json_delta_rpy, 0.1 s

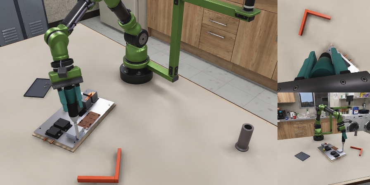R 476 221 191, 10 33 -94, 96 -28 0, 38. Camera 781 890 757, -54 -60 -59, -74 67 0

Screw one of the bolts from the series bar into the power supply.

{"arm": {"position": {"x": 0.4, "y": -0.2, "z": -0.5}, "grip": 0.00}}
